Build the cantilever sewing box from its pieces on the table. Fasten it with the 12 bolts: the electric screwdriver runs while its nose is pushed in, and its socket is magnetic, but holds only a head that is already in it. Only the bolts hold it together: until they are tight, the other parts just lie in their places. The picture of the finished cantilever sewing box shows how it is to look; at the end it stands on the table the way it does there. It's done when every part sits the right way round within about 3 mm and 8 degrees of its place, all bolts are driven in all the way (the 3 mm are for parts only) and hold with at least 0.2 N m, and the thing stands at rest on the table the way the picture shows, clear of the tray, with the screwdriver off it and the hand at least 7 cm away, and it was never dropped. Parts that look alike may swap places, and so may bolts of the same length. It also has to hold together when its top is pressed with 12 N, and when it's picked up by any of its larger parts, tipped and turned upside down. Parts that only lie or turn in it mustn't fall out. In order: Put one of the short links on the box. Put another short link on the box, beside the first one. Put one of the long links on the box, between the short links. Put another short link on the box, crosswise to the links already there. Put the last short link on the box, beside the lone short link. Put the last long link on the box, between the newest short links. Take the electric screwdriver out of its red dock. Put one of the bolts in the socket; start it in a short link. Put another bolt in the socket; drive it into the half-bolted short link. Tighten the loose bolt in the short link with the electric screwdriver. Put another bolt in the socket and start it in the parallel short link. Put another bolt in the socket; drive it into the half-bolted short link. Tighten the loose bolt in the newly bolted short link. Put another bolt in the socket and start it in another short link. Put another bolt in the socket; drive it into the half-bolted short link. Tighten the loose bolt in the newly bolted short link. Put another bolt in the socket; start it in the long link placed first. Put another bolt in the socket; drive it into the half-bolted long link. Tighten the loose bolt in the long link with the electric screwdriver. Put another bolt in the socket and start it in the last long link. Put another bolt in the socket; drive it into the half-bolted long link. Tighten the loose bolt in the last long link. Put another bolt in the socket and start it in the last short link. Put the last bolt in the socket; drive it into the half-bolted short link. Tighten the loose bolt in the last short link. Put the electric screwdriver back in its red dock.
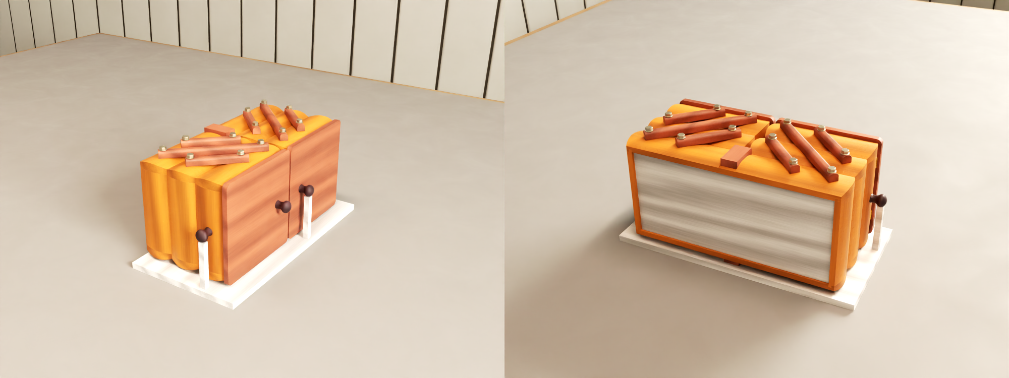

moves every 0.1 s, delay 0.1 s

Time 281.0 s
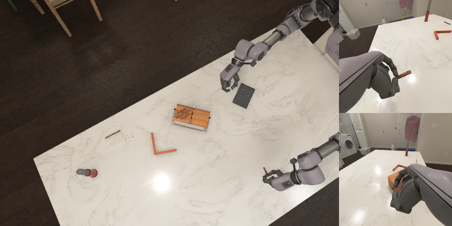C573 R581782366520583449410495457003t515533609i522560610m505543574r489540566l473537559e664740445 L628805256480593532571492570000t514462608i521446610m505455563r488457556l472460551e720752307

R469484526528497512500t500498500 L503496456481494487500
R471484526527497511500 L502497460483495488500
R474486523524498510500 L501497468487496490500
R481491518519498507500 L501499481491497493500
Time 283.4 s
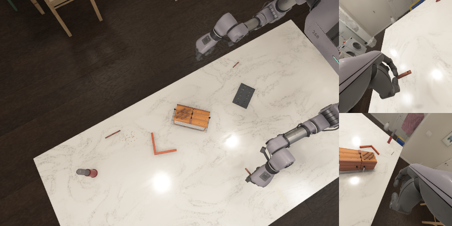C573 R543773416500600500410500456007t515531609i522563610m505543574r489540566l473537560e631745467 L601803262500600500567500574000t515462608i521446610m505455563r488457556l472460551e682753329

B515429483
B515429483
Li499509494 B515430483
B514433484
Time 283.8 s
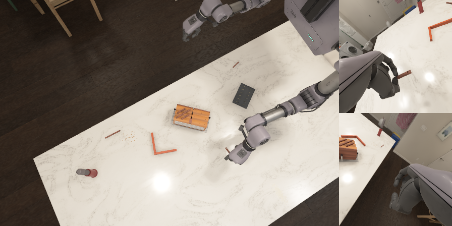C573 R528773442500600500408500460007t515531609i522563610m505543574r489540566l473537560e621745486 L579803286500600500570500571000t515462608i521446610m505455563r488457556l472460551e666753346

B513438485
B512442486
B511449487
B509457489
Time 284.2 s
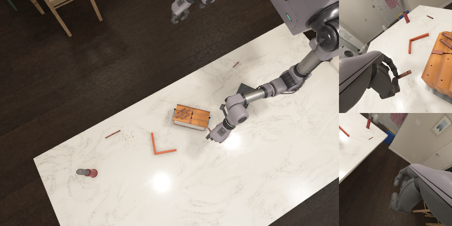C573 R514773469500600500407500464007t515531609i522563610m505543574r489540566l473537560e608745510 L558803311500600500573500568000t515462608i521446610m505455563r488457556l472460551e647753368

B508464491
B506473494
B504483496
B502492498
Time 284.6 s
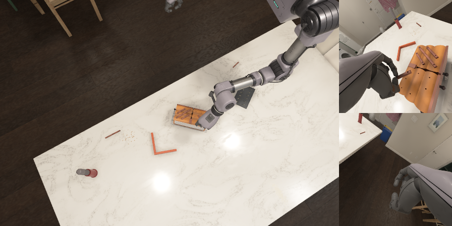C573 R506773487500600500406500467007t515531609i522563610m505543574r489540566l473537560e601745525 L545803328500600500575500566000t515462608i521446610m505455563r488457556l472460551e636753382

L501500498
hold
hold
hold
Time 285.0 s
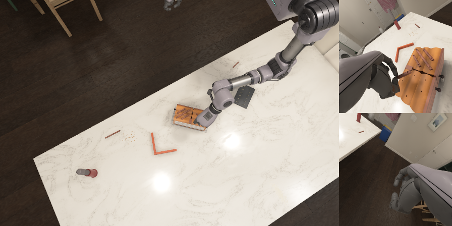C573 R506773488500600500406500467007t515531609i522563610m505543574r489540566l473537560e601745526 L545803328500600500575500566000t515462608i521446610m505455563r488457556l472460551e635753382

hold
hold
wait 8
L500501500
L499503500i499509493
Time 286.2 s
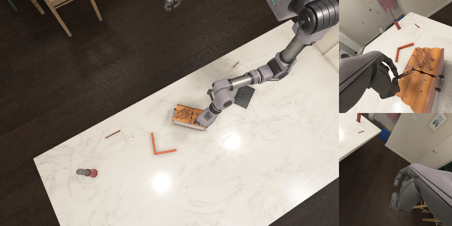C573 R506773488500600500406500467007t515531609i522563610m505543574r489540566l473537560e601745526 L545803328500600500575500566000t515462608i521446610m505455563r488457556l472460551e635753382

L498505499
L498508499t503493497
L499510499
L499511500i499509494
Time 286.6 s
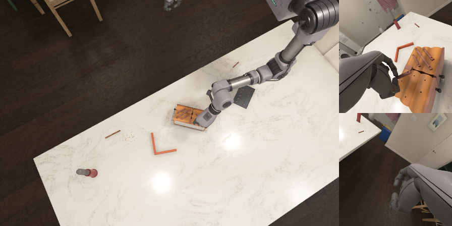C573 R506773488500600500406500467007t515531609i522563610m505543574r489540566l473537560e601745526 L544805328500600500575500566000t515462609i521447610m505455563r488457556l472460551e635753382

L499509500t503492496
L500507499t501493496i500505498
L500504499
hold
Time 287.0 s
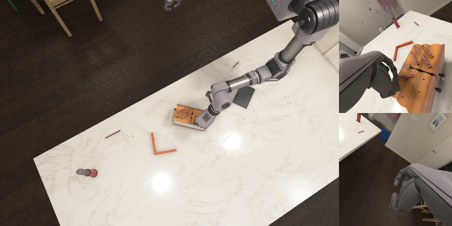C573 R506773488500600500406500467007t515531609i522563610m505543574r489540566l473537560e601745526 L544809328500600500575500566000t516460608i521450607m505455563r488457556l472460551e634753382

Lt501493497
Li500506497
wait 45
L500500500500499500500
L500501499501496501500
L500503499504492502500
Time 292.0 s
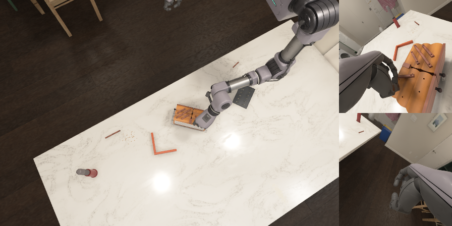C573 R506773488500600500406500467007t515531609i522563610m505543574r489540566l473537560e601745526 L544810328499600501574500568000t515459607i521450608m505455563r488457556l472460551e634753382

L500505498506486503500
L500506498507483503500
L500507500506486502500
L500507500504491502500
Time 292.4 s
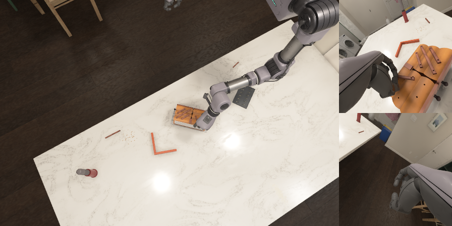C573 R506773488500600500406500467007t515531609i522563610m505543574r489540566l473537560e601745526 L544811327495599509560496580000t515459607i521450608m505455563r488457556l472460551e633753382

L501506500
L501504500
L501503501
L501503501
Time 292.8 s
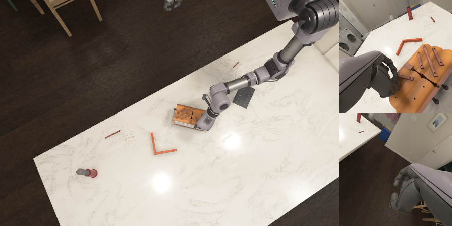C573 R506773488500600500406500467007t515531609i522563610m505543574r489540566l473537560e601745526 L544813327493599510556495583000t515459607i521450608m505455563r488457556l472460551e632753382

Lt501496498i500503498m500501502r500501502l500501502
L501503501t500501500i500497501m500500506r500501505l500501504
Lt500504501i500493502m500501510r500500507l500501506
Lt501504501i501493502m500501509r500500507l500500506
